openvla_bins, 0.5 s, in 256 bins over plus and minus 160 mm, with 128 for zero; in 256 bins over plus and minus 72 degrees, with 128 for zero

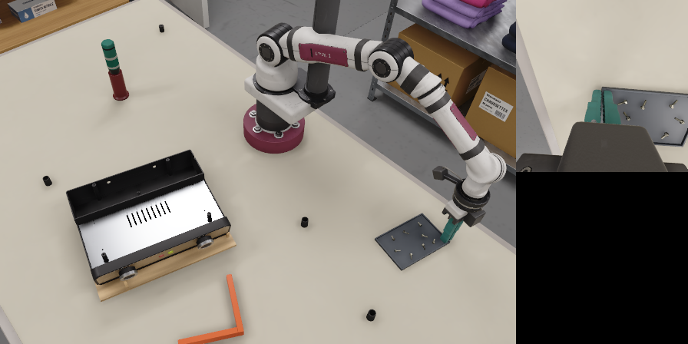R 443 150 1135, -1 65 76, -87 37 -33, 3. Camera 970, 1 -65 -76

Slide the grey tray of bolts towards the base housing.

111 140 114 128 140 142 0
